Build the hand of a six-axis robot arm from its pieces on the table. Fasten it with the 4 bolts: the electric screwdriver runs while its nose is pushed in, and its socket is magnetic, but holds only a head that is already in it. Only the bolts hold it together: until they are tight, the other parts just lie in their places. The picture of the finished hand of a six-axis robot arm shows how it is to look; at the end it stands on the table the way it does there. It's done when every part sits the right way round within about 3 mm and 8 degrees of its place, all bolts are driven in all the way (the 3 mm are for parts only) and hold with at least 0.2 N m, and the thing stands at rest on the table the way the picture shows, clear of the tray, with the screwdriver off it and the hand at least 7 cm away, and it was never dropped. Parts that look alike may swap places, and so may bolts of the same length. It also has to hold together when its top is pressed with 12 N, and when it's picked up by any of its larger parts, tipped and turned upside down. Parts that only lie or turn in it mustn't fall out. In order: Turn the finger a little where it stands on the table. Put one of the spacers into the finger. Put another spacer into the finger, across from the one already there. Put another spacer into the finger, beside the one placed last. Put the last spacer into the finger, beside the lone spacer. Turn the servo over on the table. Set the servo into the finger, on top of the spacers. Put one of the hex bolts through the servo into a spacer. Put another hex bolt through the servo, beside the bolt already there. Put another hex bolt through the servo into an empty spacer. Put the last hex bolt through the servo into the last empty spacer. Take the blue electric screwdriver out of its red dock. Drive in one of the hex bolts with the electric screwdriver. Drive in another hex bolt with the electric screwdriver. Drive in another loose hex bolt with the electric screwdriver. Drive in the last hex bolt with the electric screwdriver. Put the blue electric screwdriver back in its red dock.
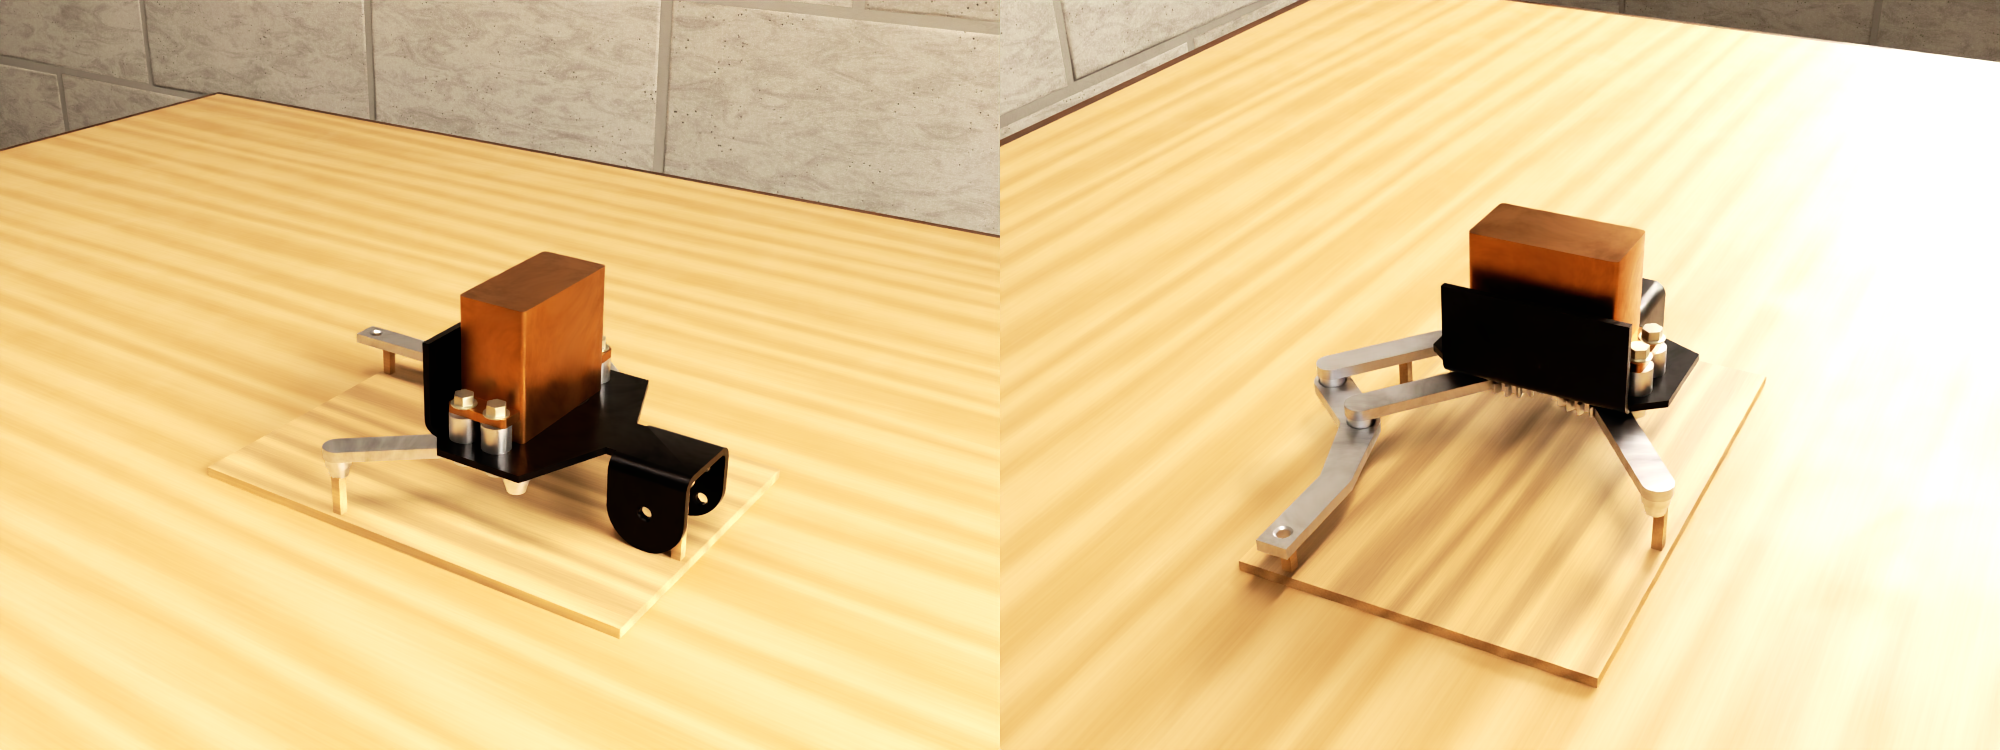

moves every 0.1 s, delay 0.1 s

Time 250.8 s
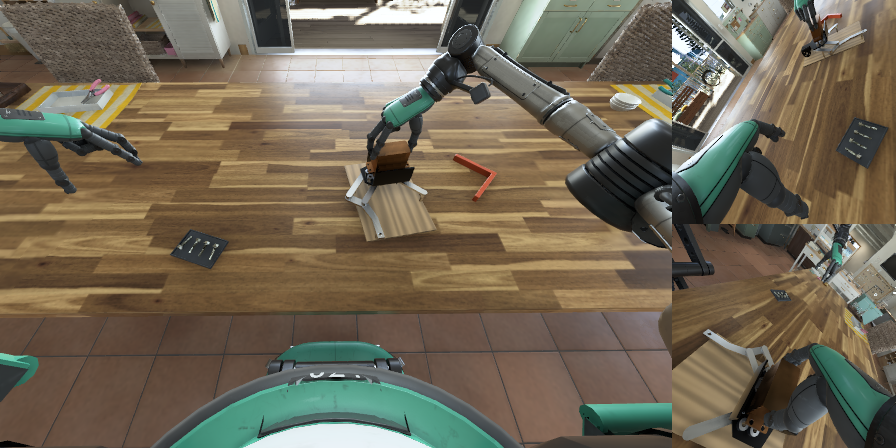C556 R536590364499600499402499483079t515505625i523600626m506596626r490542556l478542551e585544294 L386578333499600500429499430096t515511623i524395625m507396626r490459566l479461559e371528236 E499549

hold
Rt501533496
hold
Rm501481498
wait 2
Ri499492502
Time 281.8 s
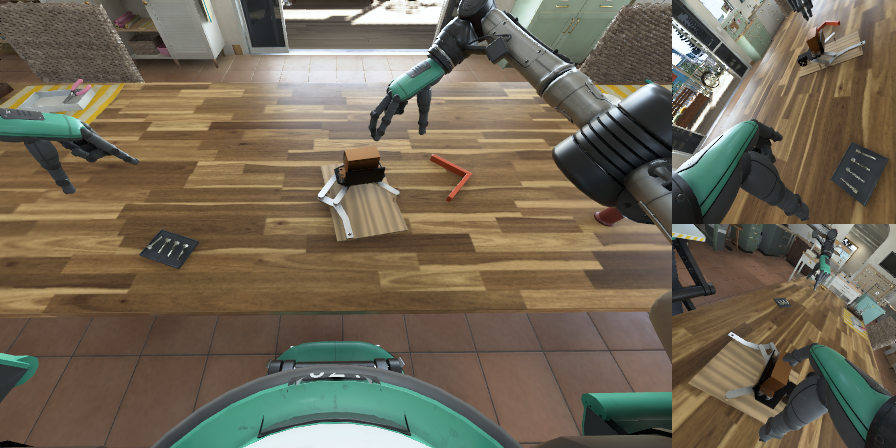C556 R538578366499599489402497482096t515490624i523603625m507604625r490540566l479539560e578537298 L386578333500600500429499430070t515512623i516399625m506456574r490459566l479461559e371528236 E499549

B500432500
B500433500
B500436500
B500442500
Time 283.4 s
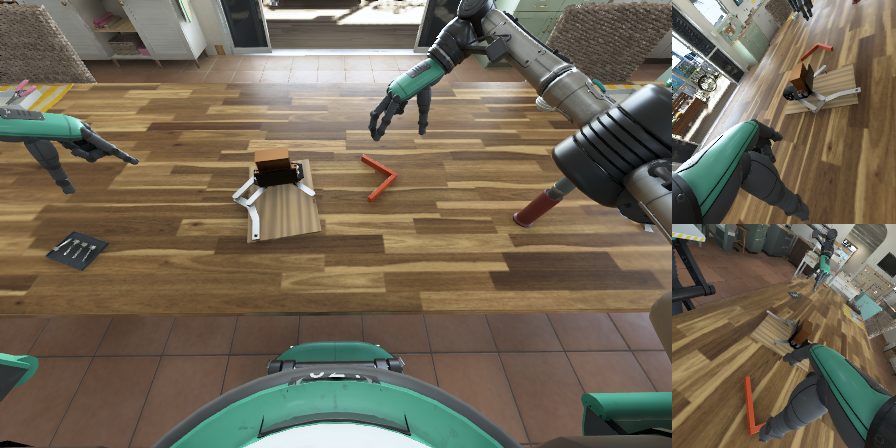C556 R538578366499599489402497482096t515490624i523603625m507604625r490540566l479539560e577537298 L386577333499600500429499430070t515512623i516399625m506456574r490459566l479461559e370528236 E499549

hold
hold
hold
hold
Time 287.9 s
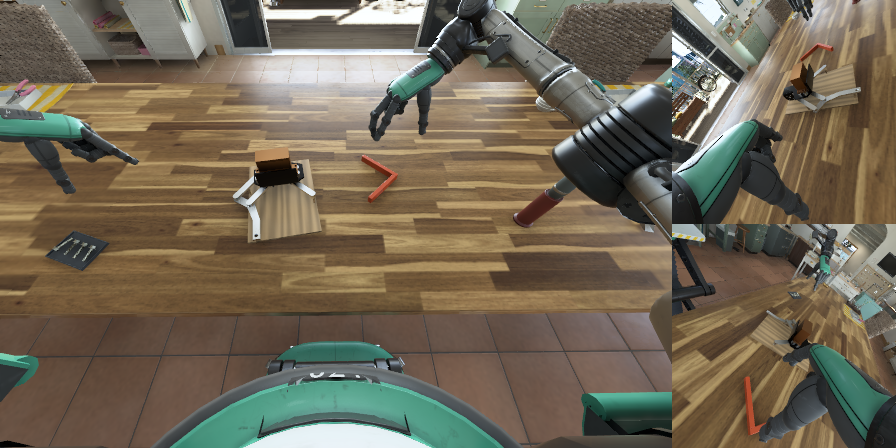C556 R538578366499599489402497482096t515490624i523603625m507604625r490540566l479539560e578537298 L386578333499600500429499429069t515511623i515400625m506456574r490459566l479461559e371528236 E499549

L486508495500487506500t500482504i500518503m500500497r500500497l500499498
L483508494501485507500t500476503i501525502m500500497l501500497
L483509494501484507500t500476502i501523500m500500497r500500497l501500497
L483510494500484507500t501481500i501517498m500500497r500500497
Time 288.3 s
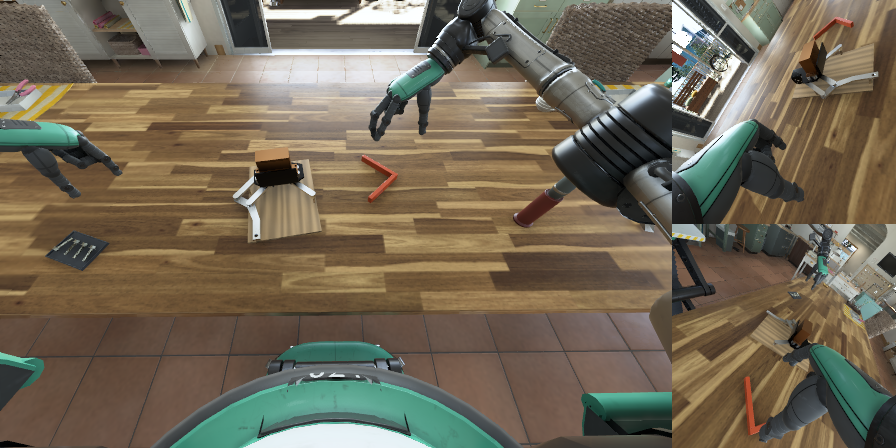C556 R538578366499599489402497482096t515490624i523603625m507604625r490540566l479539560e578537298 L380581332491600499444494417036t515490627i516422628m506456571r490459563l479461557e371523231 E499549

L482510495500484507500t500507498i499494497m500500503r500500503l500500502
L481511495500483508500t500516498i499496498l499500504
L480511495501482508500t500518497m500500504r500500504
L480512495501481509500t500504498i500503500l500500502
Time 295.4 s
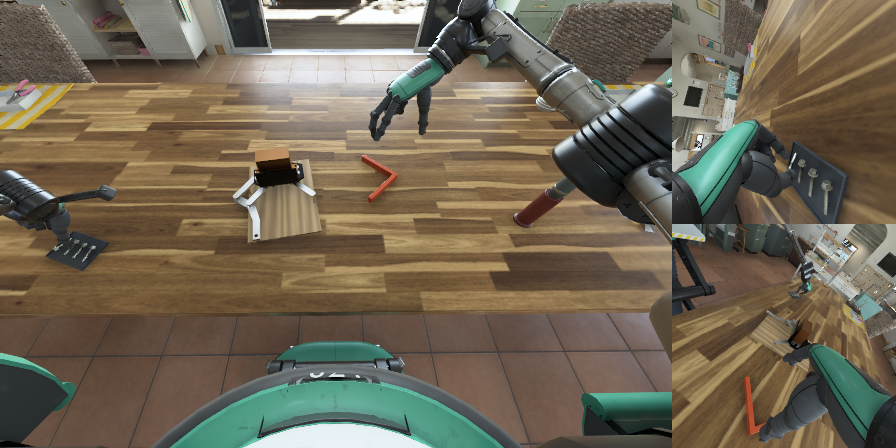C556 R538578366499599489402497482096t515490624i523603625m507604625r490540566l479539560e578537298 L338616320467590471565500424008t515470624i516438625m506456574r490460566l479461559e371536237 E499549

L501506498509501489500
L500509499505501494500
L499508500
L500505499
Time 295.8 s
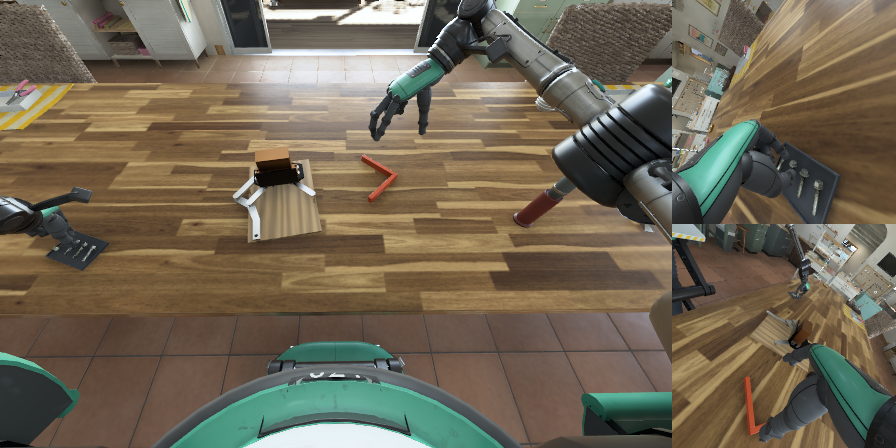C556 R538578366499599489402497482096t515490624i523603625m507604625r490540566l479539560e578537298 L338619320481597484563500423008t515470624i516438625m506456574r490460566l479461559e370529235 E499549

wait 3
L500500500
hold
L500501500
L500502500
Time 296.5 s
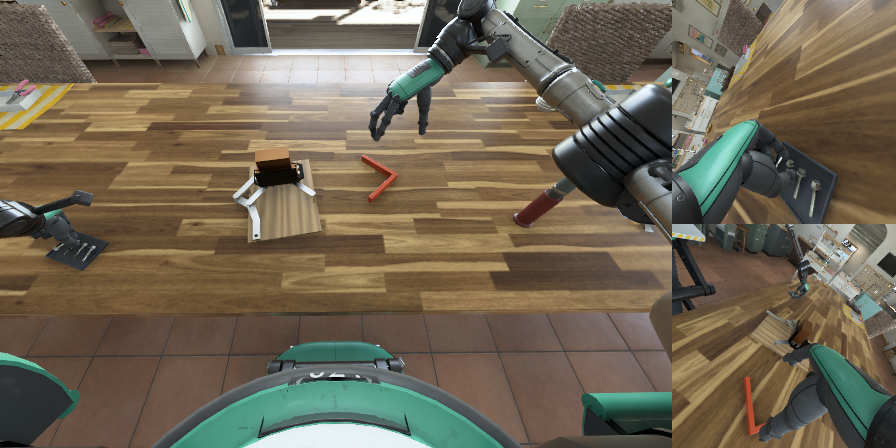C556 R538578366499599489402497482096t515490624i523603625m507604625r490540566l479539560e578537298 L338620320481597485563500422008t515470624i516438625m506456574r490460566l479461559e371530235 E499549

L500503500
L500504500
hold
L500500500
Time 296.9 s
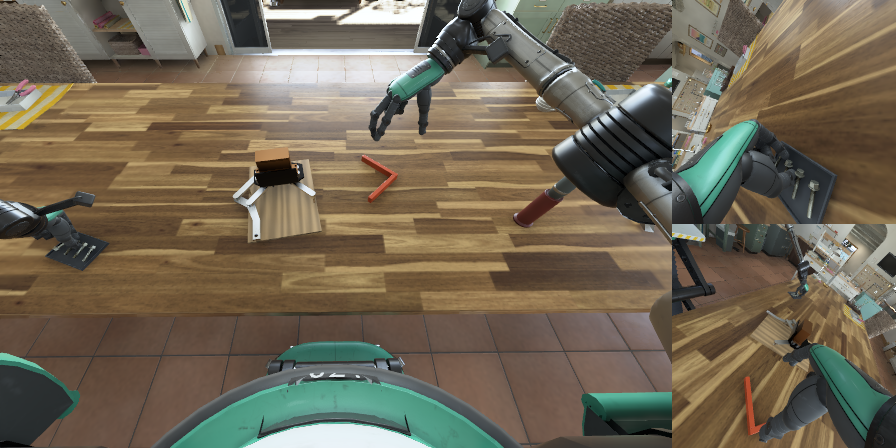C556 R538578366499599489402497482096t515490624i523603625m507604625r490540566l479539560e578537298 L338621320481597485563500422008t515470624i516438625m506456574r490460566l479461559e371531235 E499549

hold
hold
hold
Li499499500
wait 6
Li500499501
Lt501499501
hold
L500500499
Li499499500
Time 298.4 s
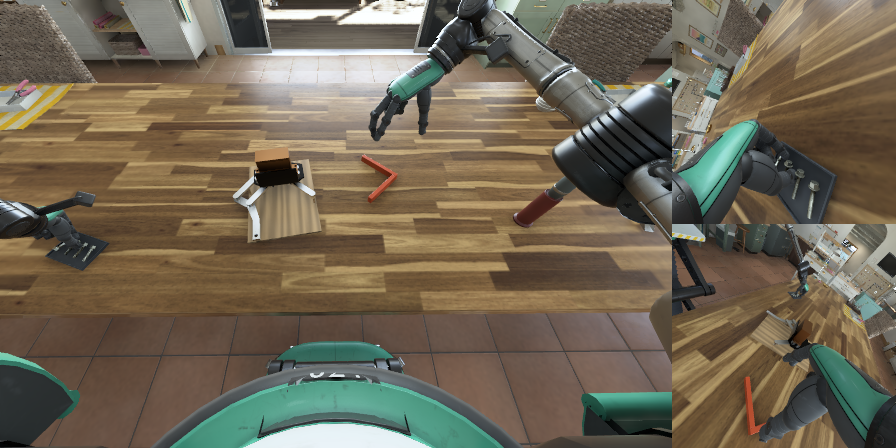C556 R538578366499599489402497482096t515490624i523603625m507604625r490540566l479539560e578537298 L338621320481597485563500422007t515469625i515437626m506456574r490460566l479461559e370531235 E499549

Lt500500499i500500499
Lt499498499i500503499
Lt500494500i501506500
Lt500496500i501504500
Li500503500
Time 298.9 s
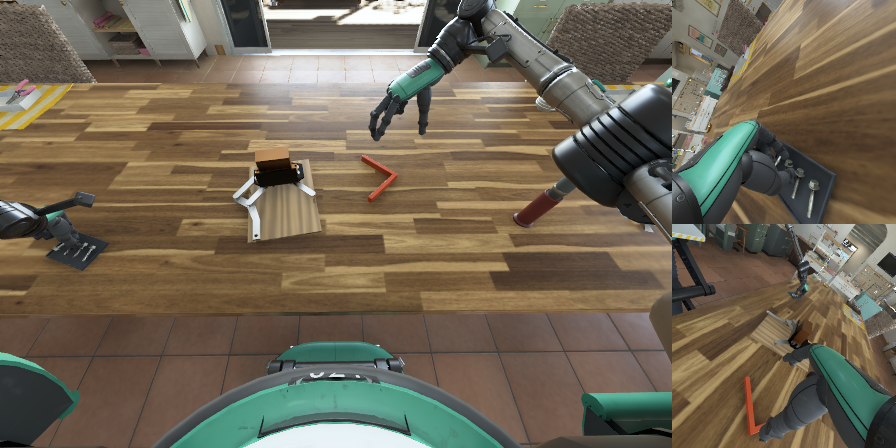C556 R538578366499599489402497482096t515490624i523603625m507604625r490540566l479539560e578537298 L338621320481597485563500422004t515467624i515439626m506456574r490460566l479461559e371531235 E499549

Lt500497498i500505498
Lt501492497i501509497m500500497r500500497l500500498
Lt501490497i502510497
Lm500500497r500500497l500500497
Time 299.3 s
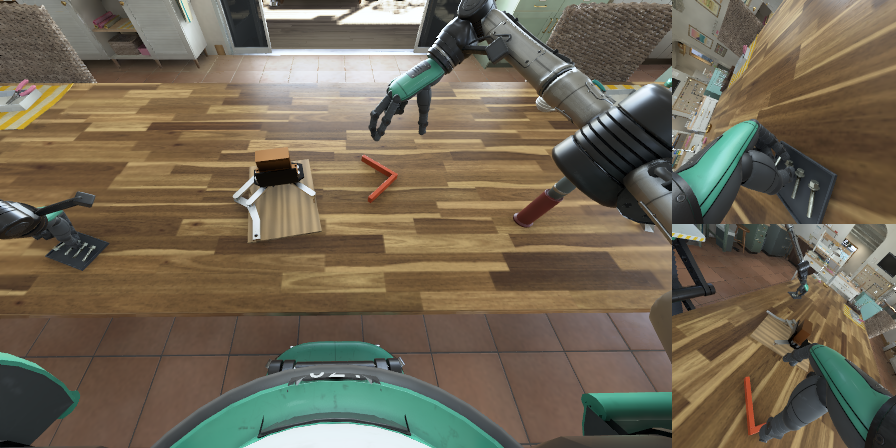C556 R538578366499599489402497482096t515490624i523603625m507604625r490540566l479539560e578537298 L338621320481597485563500422001t515465624i516442625m506456573r490460565l479461559e371531235 E499549

Lm500500497r500500497
Lm500500497l501499498
Li501509497m500500497r500500497l501499498
Lm500500497l500500498
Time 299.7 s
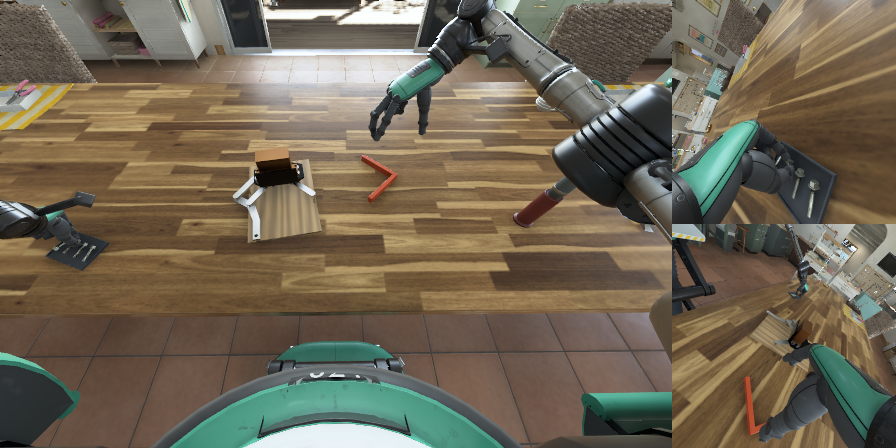C556 R538578366499599489402497482096t515490624i523603625m507604625r490540566l479539560e578537298 L338621320481597485563500422000t515464624i516442625m507456569r490460561l479460556e371531235 E499549

Lm500500497r500499497l500500498
Lm500500497l500500498
Lm500500497r500499498
Lr500499498l500499499
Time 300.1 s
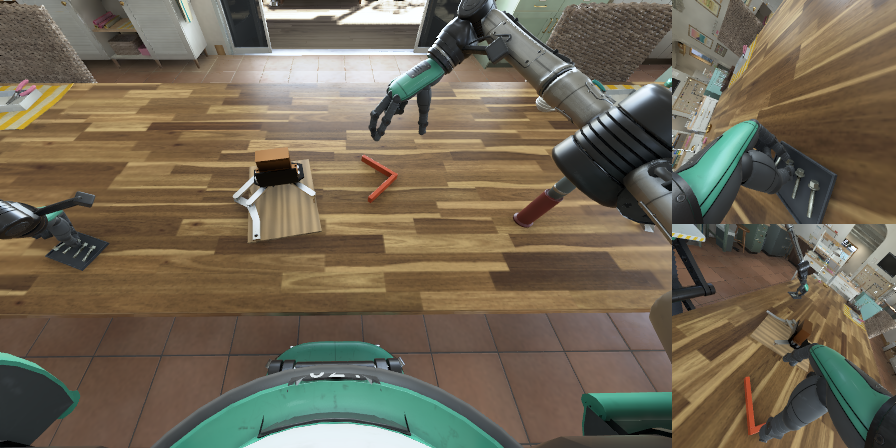C556 R538578366499599489402497482096t515490624i523603625m507604625r490540566l479539560e578537298 L338621320481597485563500422000t515464624i516442625m507456565r490459558l479460553e371531235 E499549

Lm500499498l500499499
Lr500499499
Ll500499499
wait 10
Lt502492498
hold
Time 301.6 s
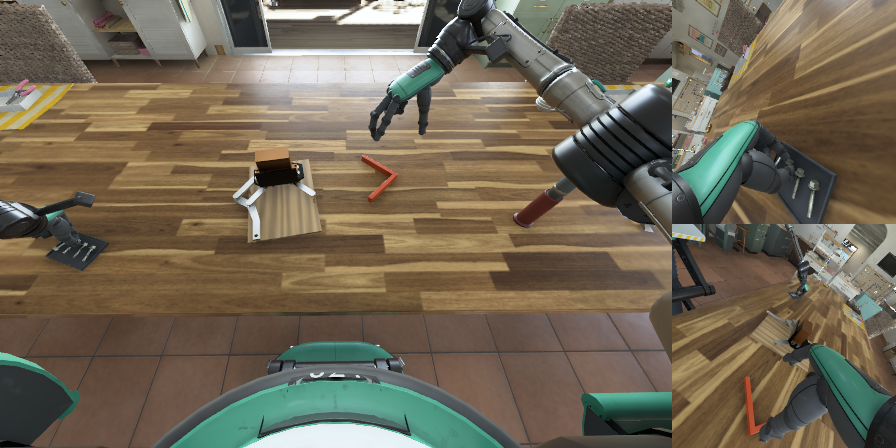C556 R538578366499599489402497482096t515490624i523603625m507604625r490540566l479539560e578537298 L338621320481597485563500422000t515464624i516442625m507455563r490457556l478458551e371531235 E499549

hold
hold
Lt501492497
hold
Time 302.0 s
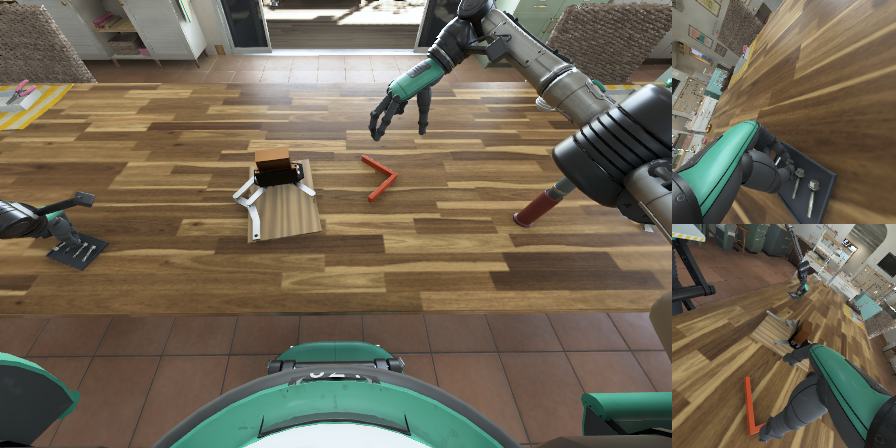C556 R538578366499599489402497482096t515490624i523603625m507604625r490540566l479539560e578537298 L338621320481597485563500422000t515464624i516442625m507455563r490457556l478458551e371531235 E499549

L500495500
L501488501
L504484508
L511488519
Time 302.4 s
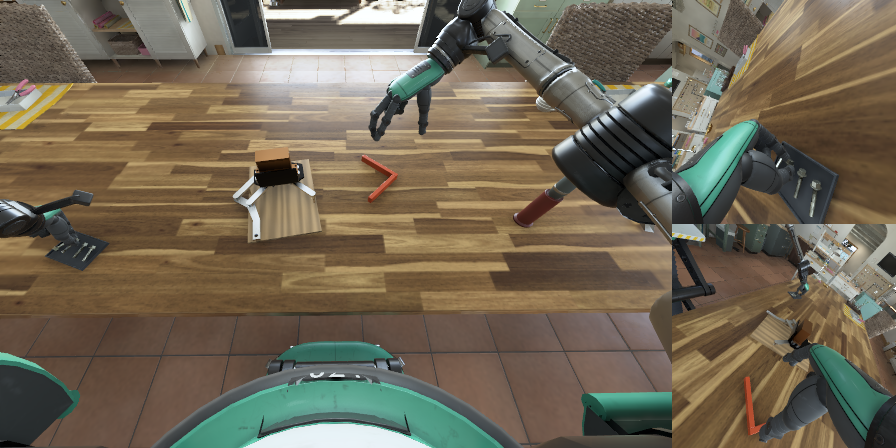C556 R538578366499599489402497482096t515490624i523603625m507604625r490540566l479539560e578537298 L338619320481597485563500422000t515464624i516442625m507455563r490457556l478458551e371529235 E499549

L516494529
L519498534
L516503529
L511508519
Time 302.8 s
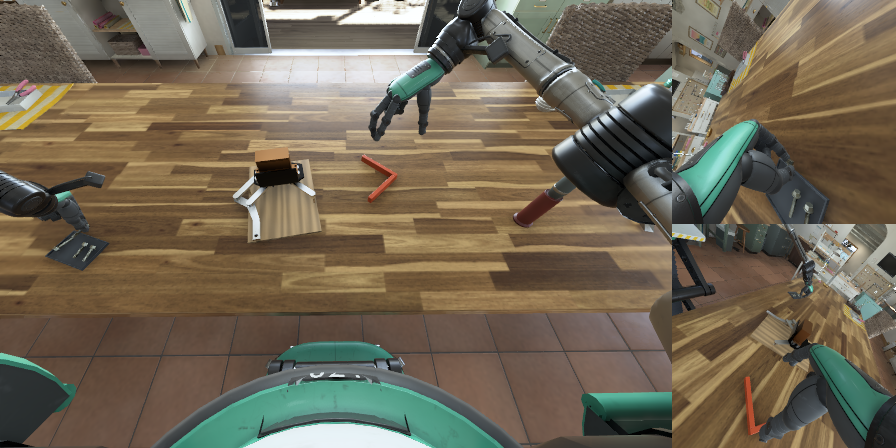C556 R538578366499599489402497482096t515490624i523603625m507604625r490540566l479539560e578537298 L344616330481597485563500422000t515464624i516442625m507455563r490457556l478458551e371538238 E499549

L505512508
L502512502
L501509500
hold
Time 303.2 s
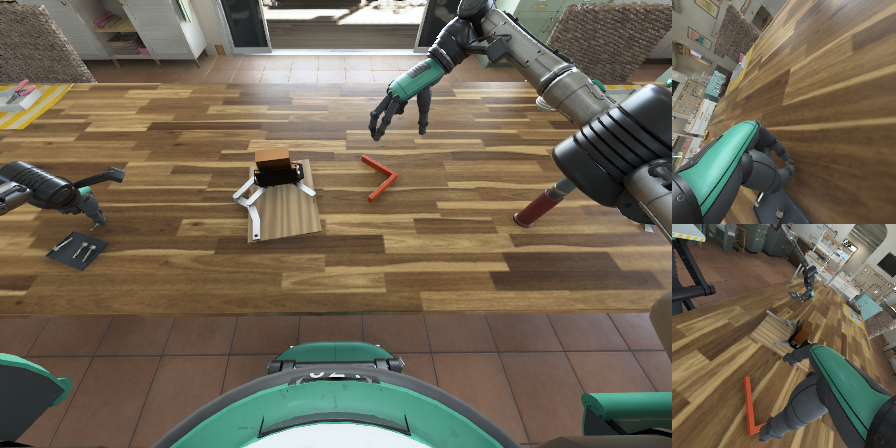C556 R538578366499599489402497482096t515490624i523603625m507604625r490540566l479539560e578537298 L347620335481597485563500422000t515464624i516442625m507455563r490457556l478458551e373545242 E499549

hold
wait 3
L500500499
L500501499
L500502499
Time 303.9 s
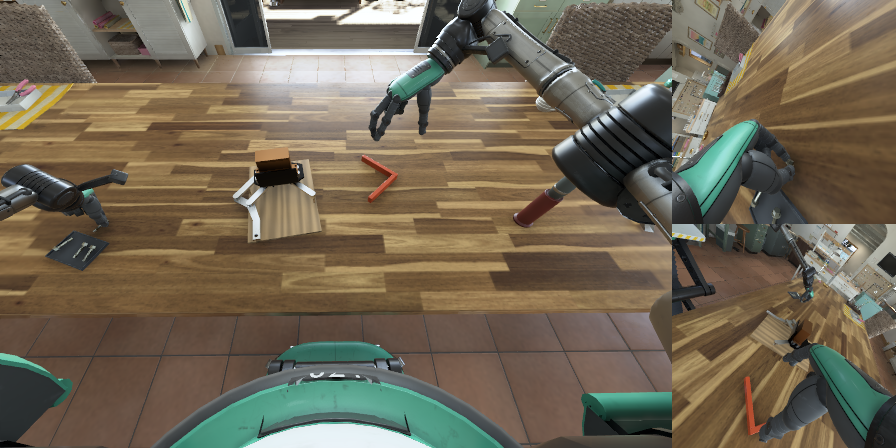C556 R538578366499599489402497482096t515490624i523603625m507604625r490540566l479539560e578537298 L347621335481597485563500422000t515464624i516442625m507455563r490457556l478458551e374546242 E499549

L500502500
L500502500
hold
L500500500t501492498
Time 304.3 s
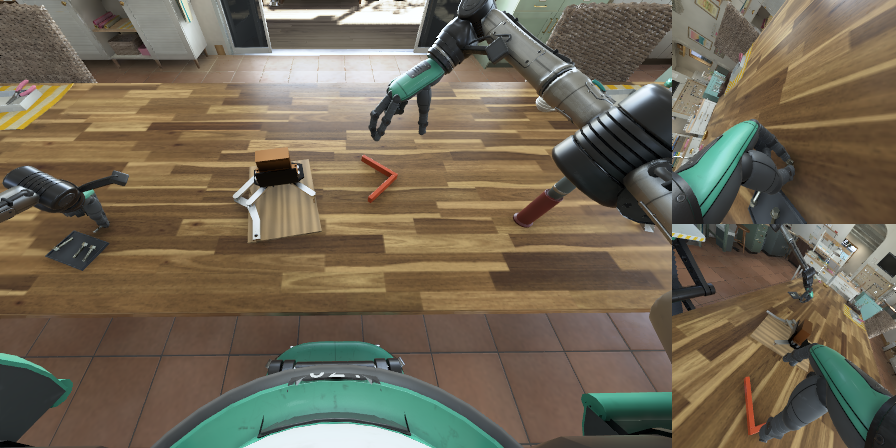C556 R538578366499599489402497482096t515490624i523603625m507604625r490540566l479539560e578537298 L347622335481597485563500422000t515464624i516443625m507455563r490457556l478458551e374546242 E499549

hold
hold
hold
hold
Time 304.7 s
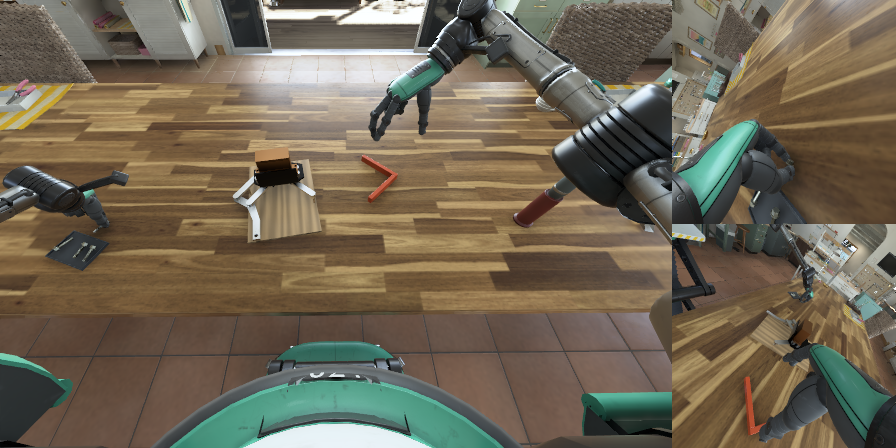C556 R538578366499599489402497482096t515490624i523603625m507604625r490540566l479539560e578537298 L347622335481597485563500422000t515464624i516443625m507455563r490457556l478458551e374546242 E499549

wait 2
Lt501494498i501507497
Lt500498499i500503499
Lt500501500i500499500
Lt500501500i500498500
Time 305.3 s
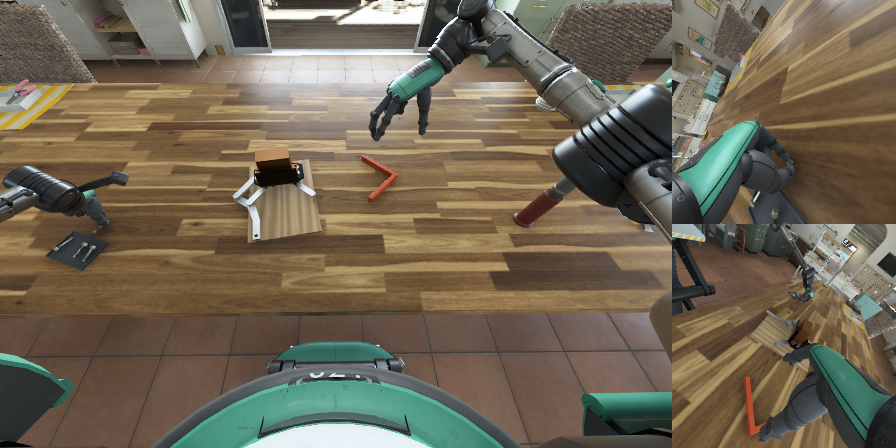C556 R538578366499599489402497482096t515490624i523603625m507604625r490540566l479539560e578537298 L347622335481597485563500422001t515465624i516443625m507455563r490457556l478458551e374546242 E499549

Lt500501500i500498500
Lt500502500i499498500
Lt500502500i499498500
hold
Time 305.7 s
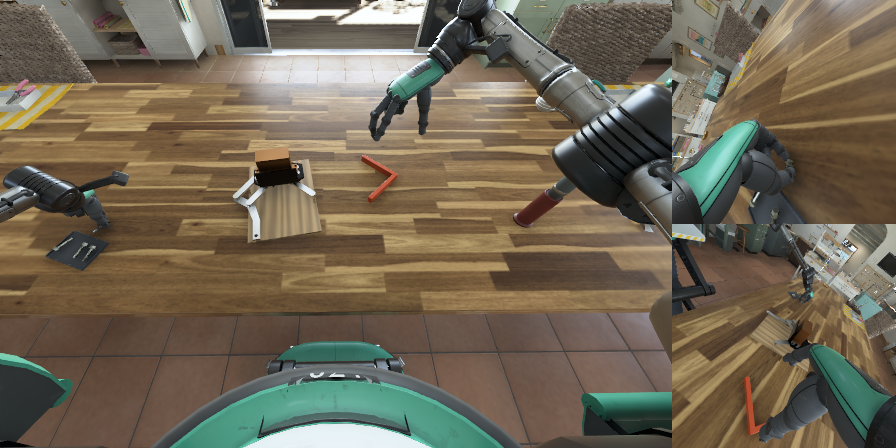C556 R538578366499599489402497482096t515490624i523603625m507604625r490540566l479539560e578537298 L347622335481597485563500422004t515467624i516440625m507455563r490457556l478458551e374546242 E499549

Li500498500
Li500499500
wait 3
Lm500500501r500500501l500500501
Lt500501500i500499500m500501505r500501502l500502504
L500496500m500501504r500502506l500501503
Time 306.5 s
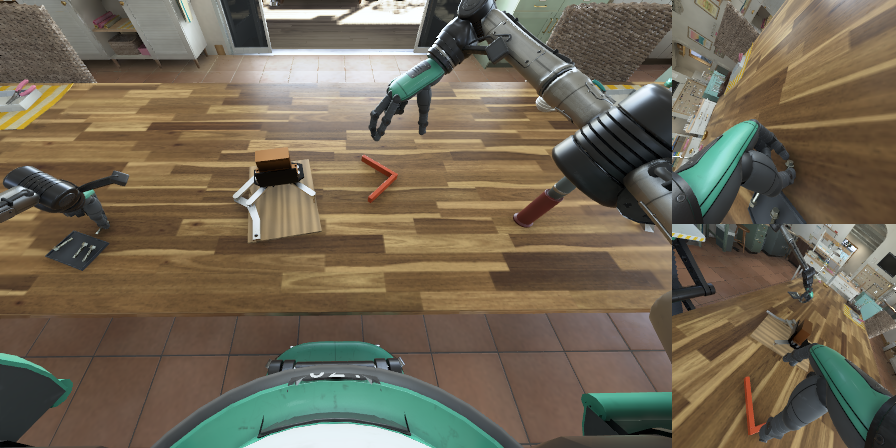C556 R538578366499599489402497482096t515490624i523603625m507604625r490540566l479539560e578537298 L347622335481597485563500422006t515468624i516438625m507455563r490457556l478458551e374546242 E499549

L500492500m500501507l501502505
L500489500497500503500r500500504l501501504
L501490501493500508500m499500505r500500503l500501504
L503492502489500513500l500500502
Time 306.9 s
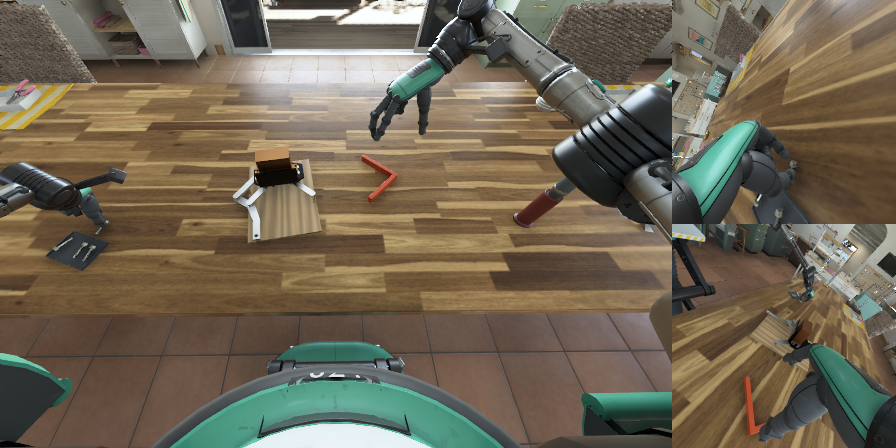C556 R538578366499599489402497482096t515490624i523603625m507604625r490540566l479539560e578537298 L347619335479596484563500422007t515469624i516437625m507457570r490459562l479461557e373545242 E499549

L503493503486500516500m500500502r500500502l500500502
L502494503487500515500m500500502r500500502
L501496502490500512500
L500497500494500507500
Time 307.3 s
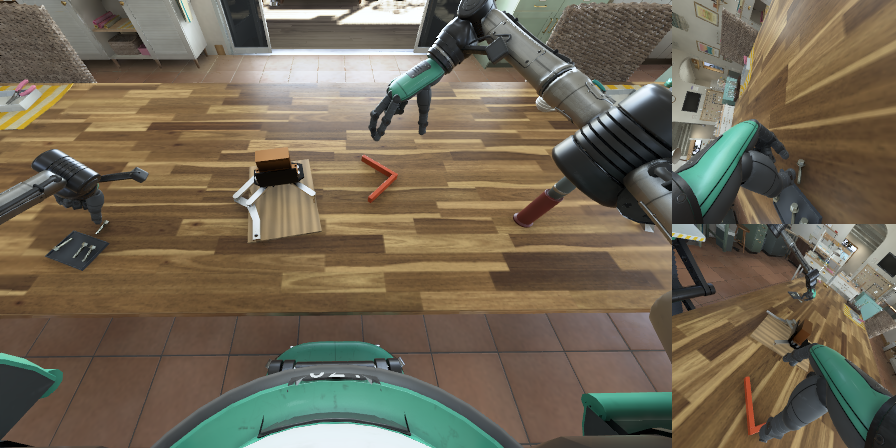C556 R538578366499599489402497482096t515490624i523603625m507604625r490540566l479539560e578537298 L347616336462587468563500423007t515469624i516437625m506457573r490459565l479461559e377552249 E499549

hold
hold
hold
hold
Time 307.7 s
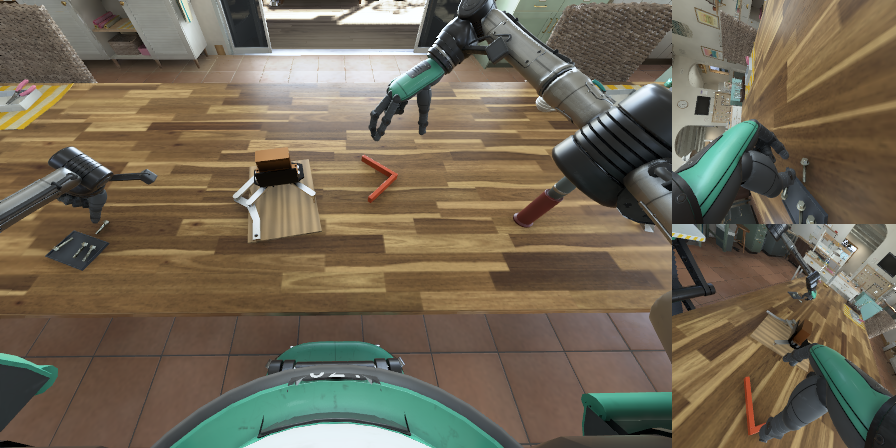C556 R538578366499599489402497482096t515490624i523603625m507604625r490540566l479539560e578537298 L347615336456582464563500423007t515469624i516437625m506457574r490459566l479461560e378553251 E499549

hold
hold
hold
hold
hold
hold
hold
hold
hold
hold
hold
hold
hold
hold
hold
hold
hold
L501500500
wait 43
L500501500498499503500
L501505501494498508500
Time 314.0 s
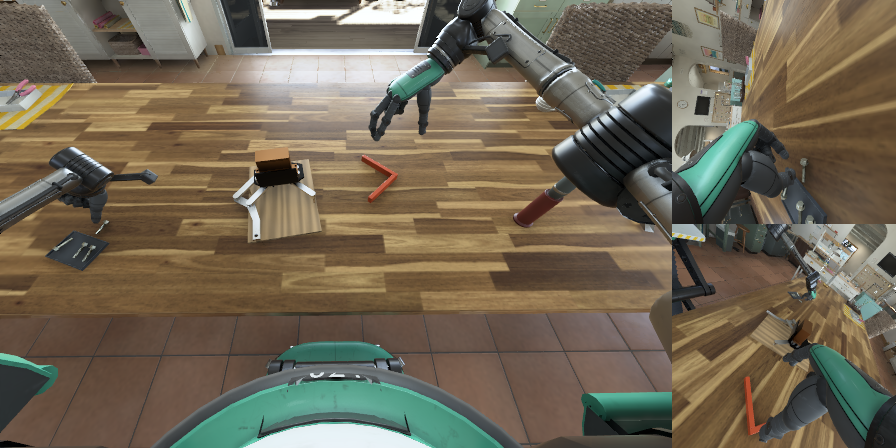C556 R538578366499599489402497482096t515490624i523603625m507604625r490540566l479539560e578537298 L347615336456582464563500423007t515469624i516437625m506457574r490459566l479461560e378553251 E499549

L503509502489498513500
L504512503486497516500
L504513502487497515500
L503513501492498509500
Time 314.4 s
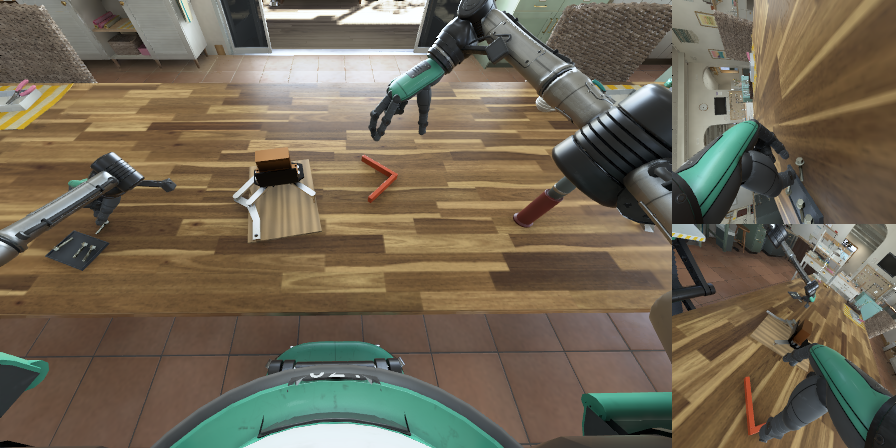C556 R538578366499599489402497482096t515490624i523603625m507604625r490540566l479539560e578537298 L347619336444567451566500425007t515469624i516437625m506457574r490459566l479461560e384559258 E499549

L501510500497500504500
hold
hold
hold
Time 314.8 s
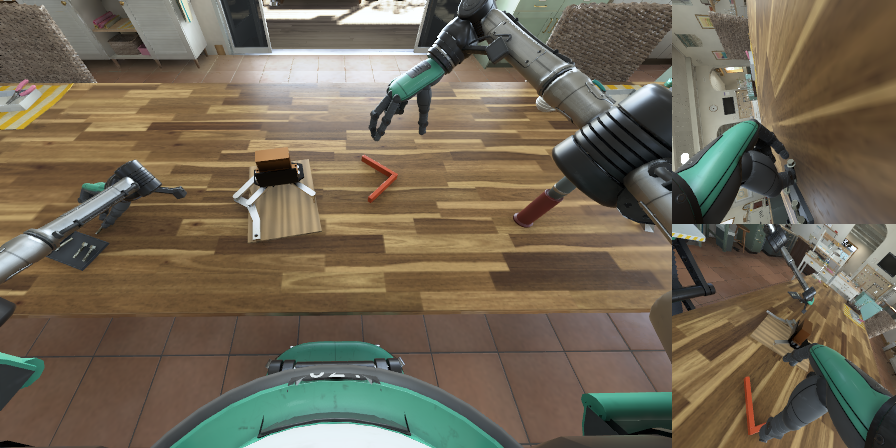C556 R538578366499599489402497482096t515490624i523603625m507604625r490540566l479539560e578537298 L348622336441561447567500426007t515469624i516437625m506457574r490459566l479461560e388563262 E499549

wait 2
L500500500
L500502500
L500503500
L500504499
L500503499
